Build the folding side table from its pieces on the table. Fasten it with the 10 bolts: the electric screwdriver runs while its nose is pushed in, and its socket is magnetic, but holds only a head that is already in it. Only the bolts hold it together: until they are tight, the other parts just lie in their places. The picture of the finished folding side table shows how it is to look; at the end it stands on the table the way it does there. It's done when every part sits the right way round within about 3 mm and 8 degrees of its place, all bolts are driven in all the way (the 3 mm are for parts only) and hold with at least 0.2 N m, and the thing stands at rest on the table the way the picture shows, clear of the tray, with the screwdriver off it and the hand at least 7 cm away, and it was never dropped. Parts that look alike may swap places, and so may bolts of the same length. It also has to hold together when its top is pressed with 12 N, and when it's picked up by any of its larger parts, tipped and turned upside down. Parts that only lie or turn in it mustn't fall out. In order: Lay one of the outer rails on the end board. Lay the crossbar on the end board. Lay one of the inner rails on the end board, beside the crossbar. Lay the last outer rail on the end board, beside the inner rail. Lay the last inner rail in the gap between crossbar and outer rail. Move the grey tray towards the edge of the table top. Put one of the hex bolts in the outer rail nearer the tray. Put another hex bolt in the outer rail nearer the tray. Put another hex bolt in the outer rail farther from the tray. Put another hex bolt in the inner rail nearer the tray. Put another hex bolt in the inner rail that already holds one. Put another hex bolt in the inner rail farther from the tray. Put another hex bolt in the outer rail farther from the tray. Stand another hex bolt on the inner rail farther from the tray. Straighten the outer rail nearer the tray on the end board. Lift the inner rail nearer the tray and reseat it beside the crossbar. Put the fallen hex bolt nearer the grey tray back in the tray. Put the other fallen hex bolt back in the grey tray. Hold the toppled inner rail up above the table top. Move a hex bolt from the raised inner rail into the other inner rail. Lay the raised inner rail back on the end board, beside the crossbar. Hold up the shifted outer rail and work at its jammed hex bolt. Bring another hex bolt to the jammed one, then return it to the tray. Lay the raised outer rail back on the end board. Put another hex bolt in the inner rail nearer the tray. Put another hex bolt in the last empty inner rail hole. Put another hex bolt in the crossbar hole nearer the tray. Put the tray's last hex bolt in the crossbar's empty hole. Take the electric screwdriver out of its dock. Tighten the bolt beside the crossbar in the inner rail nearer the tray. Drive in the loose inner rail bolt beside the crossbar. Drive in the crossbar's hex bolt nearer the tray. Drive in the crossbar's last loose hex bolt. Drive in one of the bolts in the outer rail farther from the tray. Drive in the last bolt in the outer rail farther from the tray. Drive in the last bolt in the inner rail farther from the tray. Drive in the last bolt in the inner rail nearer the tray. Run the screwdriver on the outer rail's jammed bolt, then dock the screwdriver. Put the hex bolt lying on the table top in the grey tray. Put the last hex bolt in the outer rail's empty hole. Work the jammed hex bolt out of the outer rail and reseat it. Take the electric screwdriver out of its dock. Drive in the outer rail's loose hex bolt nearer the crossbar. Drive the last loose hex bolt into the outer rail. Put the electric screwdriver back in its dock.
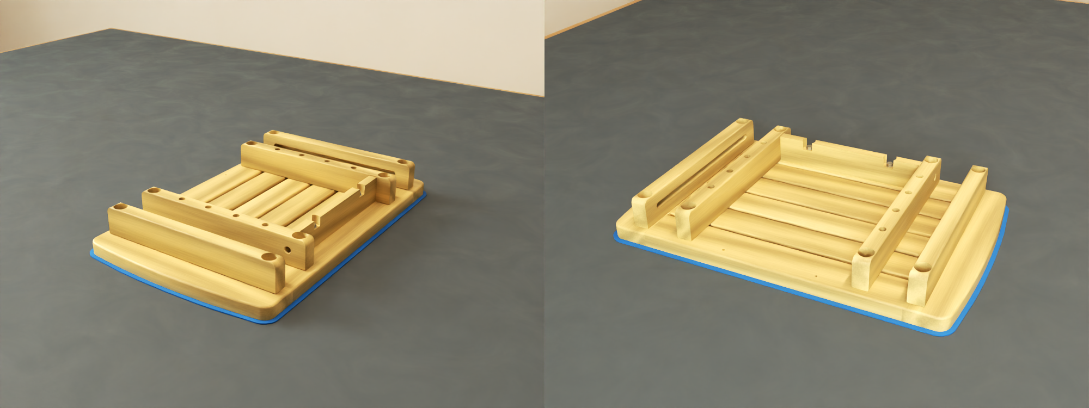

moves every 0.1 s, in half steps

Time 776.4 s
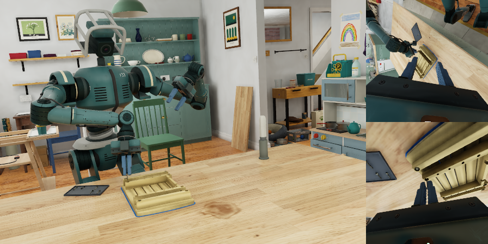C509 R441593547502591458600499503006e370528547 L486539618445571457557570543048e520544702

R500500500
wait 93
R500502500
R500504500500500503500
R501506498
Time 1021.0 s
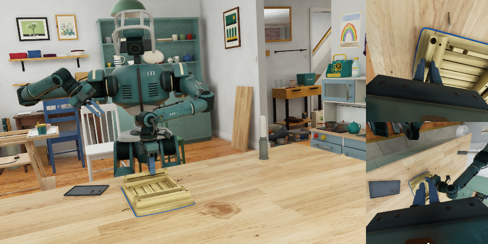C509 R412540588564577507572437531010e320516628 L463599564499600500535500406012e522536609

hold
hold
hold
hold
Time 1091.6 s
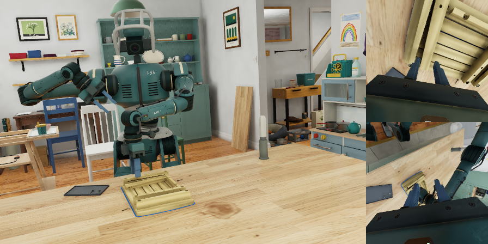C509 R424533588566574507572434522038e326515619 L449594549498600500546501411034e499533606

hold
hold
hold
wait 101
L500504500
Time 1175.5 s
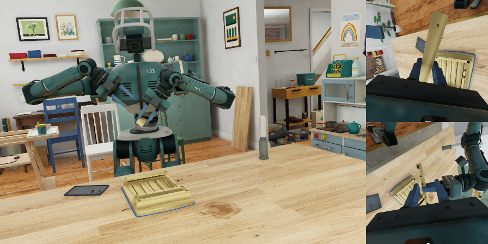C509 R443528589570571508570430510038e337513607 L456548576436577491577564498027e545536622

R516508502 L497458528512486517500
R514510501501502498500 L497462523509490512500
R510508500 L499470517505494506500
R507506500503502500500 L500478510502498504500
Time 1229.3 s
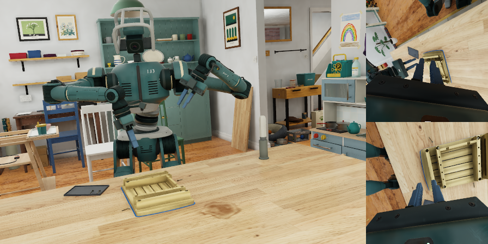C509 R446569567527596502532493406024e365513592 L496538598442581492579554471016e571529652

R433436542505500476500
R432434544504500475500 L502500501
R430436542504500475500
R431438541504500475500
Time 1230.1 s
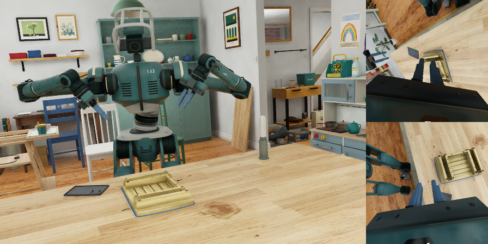C509 R417542585559580506528486405024e325511620 L496537598442581492579553470016e571529652

R459466527502498487500
R475478516502500491500
R490490507
hold
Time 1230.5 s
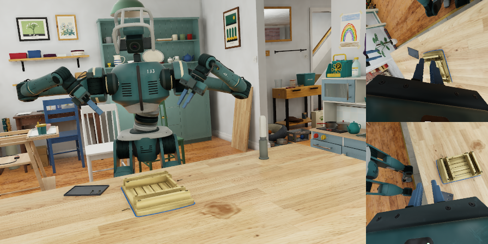C509 R412538588563577507528486405024e319511629 L496538598443581492579553470016e571529652

hold
hold
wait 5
B500500495
B500500485
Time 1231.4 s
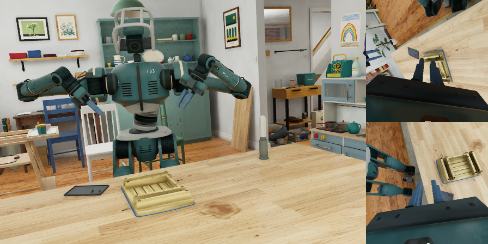C509 R412538588563577506527486405024e319511629 L495538597442581493579553469016e570529651

B500500473
B500500462
B500500452
B500500443
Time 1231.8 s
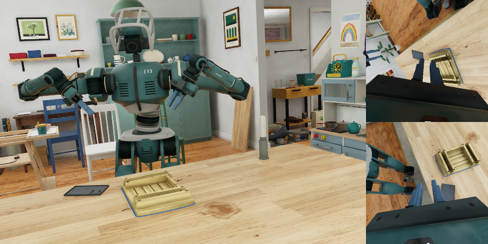C509 R400538593564577499515486402024e314511643 L484538591442581500575553459016e566529638

B500500436
B500500429
B500500425
B500500423
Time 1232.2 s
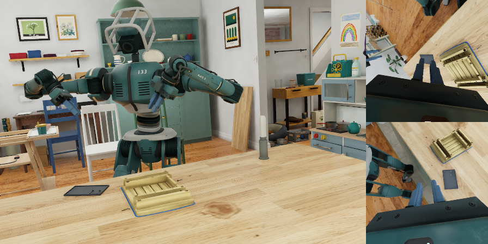C509 R383538602562577487496486401024e307511670 L466538585443581511566553446016e553529613

B500500422
B500500423
B500500424
B500500429
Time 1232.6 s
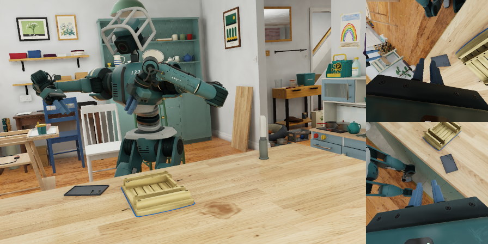C509 R364538621557577471471486405024e308511702 L439538583448582525550553431016e533529589

B500500436
R500500500 B500500443
B500500452
B500500462
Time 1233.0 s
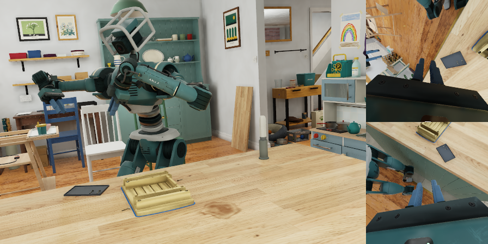C509 R354538634551577462456486411024e312511725 L422538585453582533538553424016e515529575

B500500473
B500501484
hold
hold
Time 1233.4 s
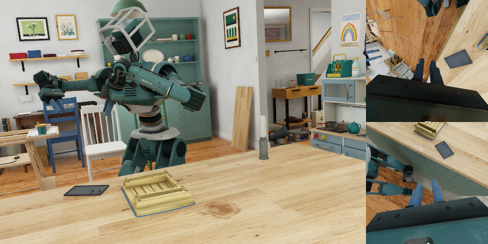C509 R352538638550577460453486413024e315511732 L419538585454582535535553423016e509529571

hold
hold
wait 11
L502506491498500499500
L505514476496500495500
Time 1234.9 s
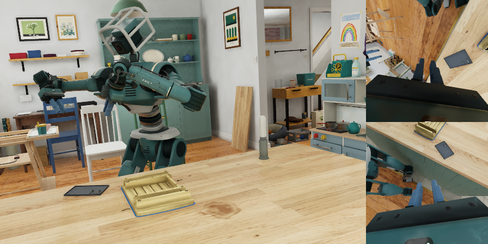C509 R352538638550577460453486413024e315511732 L419538585454582534535552422016e509529571

L509528454493500492500
L515540434491500488500
L520550420490500487500
L523552414488500486500
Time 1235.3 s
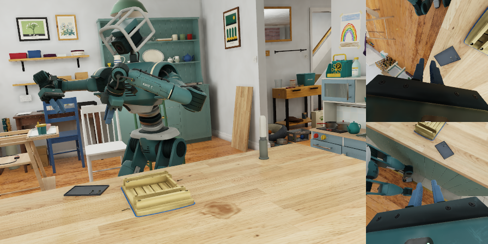C509 R352538638550577460453486413024e315511732 L422546572460587530539545420016e510530571

L524554413486500485500
L523554410486500485500
L522554409486500485500
L521554410488500483500
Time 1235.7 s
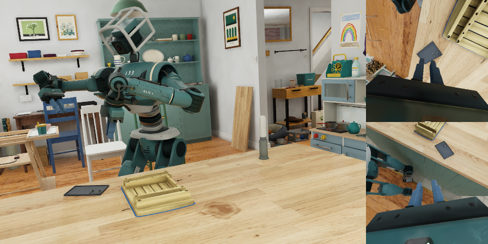C509 R352538638550577460453486413024e315511732 L427557552471593522543533416016e507531571

L521556410488500483500
L519556412486500485500
L519556412485498486500
L519558412486498485500
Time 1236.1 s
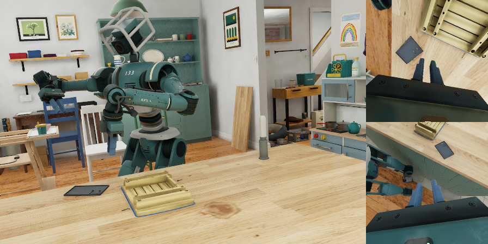C509 R352538638550577460453486413024e315511732 L432570533482597514546521414016e501532569

L519558412485500484500
L519558412485500484500
L521564416485500486500
L519570422487500488500
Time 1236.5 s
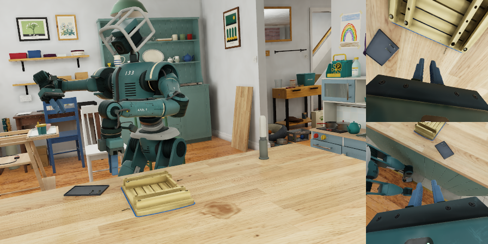C509 R352538638550577460453486413024e315511732 L437583515494600505548508413016e491533567

L515570431490500490500
L509568439492500494500
L507558455494500495500
L501546476
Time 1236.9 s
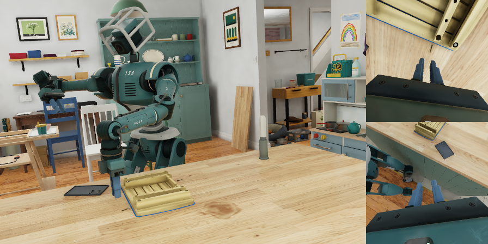C509 R352538638550577460453486413024e315511732 L440597503500600501548501412016e477535567

L498526489
L498510496
hold
hold
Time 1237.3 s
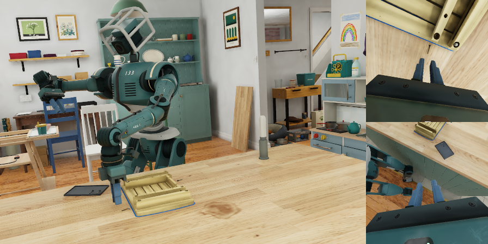C509 R352538638550577460453486413024e315511732 L440601501500600500548500412016e474535567

hold
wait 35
L502500501
L506502505
L516506509
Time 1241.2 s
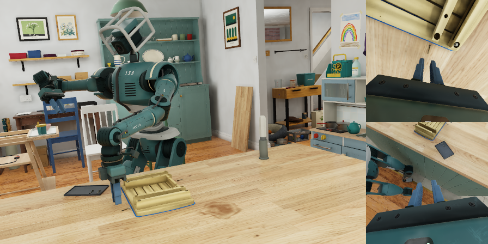C509 R352538638550577460453486413024e315511732 L440601502500600499548500412016e475536567

L525512514
L529518515
L525524514
L516526512
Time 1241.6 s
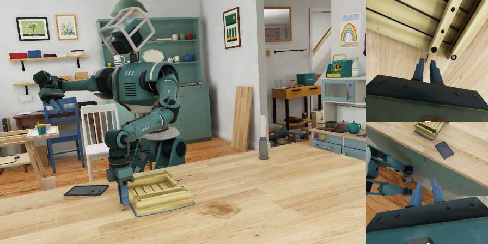C509 R352538638550577460453486413024e315511732 L445604504500600499548499412016e484539568

L508522506
L504516501
L500512500
L500508500
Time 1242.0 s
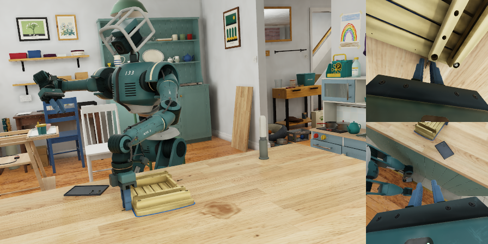C509 R352538638550577460453486413024e315511732 L447608505500600500548500412016e484540569

L500506500
hold
hold
L500502500500500500484
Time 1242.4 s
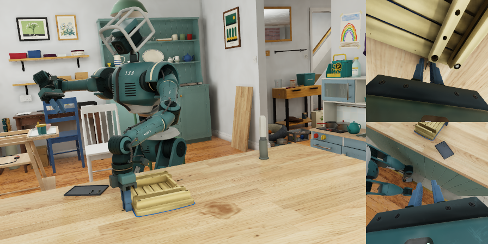C509 R352538638550577460453486413024e315511732 L447609505500600500548500412016e484541569

hold
hold
hold
hold
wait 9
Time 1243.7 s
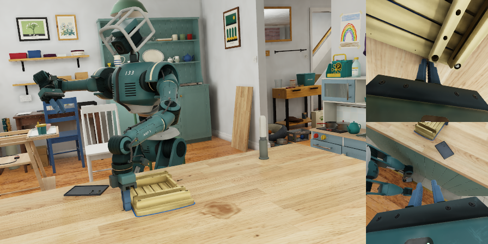C509 R352538638550577460453486413024e315511732 L447609506500600500548500412006e484541569

L500492500e508490496
L500478500
L490462510500496500500
L476454525500490500500
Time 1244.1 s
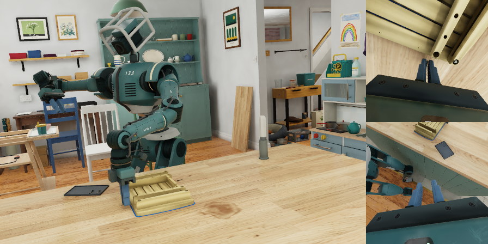C509 R352538638550577460453486413024e315511732 L445603507500600499550499413006e487538568

L461456538500482500500
L447466547502472501500
L442480554502466501500
L438488558502462501500
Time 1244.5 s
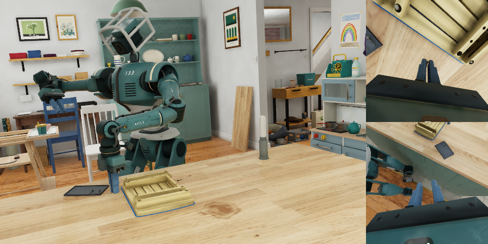C509 R352538638550577460453486413024e315511732 L436597516500600499565499424006e489539569

L440494560500462500500
L441498558500462500500
L441502558502462501500
L439504557502460501500
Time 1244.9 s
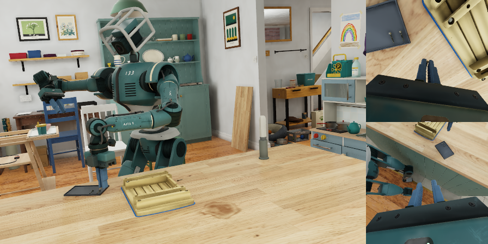C509 R352538638550577460453486413024e315511732 L421597530500600499586500448006e485542570

L440506560500462500500e468514506
L438510561500462500500
L440516560500462500500
L440520555502466501500
